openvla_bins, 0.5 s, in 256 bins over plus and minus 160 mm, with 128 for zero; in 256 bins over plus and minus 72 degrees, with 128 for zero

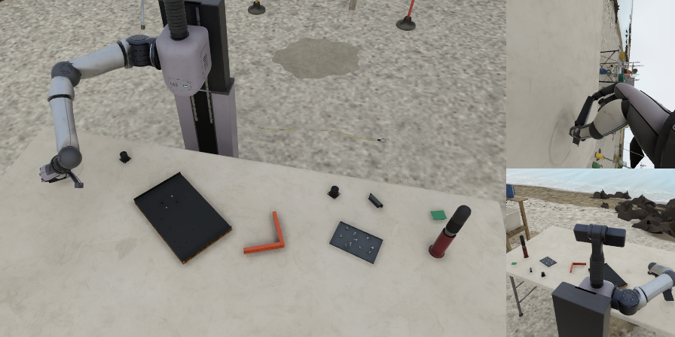R -691 33 1386, -15 18 97, -95 24 -19, 37, tips 13 4 105, 13 71 105, 5 38 53, -9 36 47. Base. Camera 1125, -1 -65 -76

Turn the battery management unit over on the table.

124 121 125 80 146 133 70 128 128 128 128 128 128 128 128 128 128 128 128 128 128 128
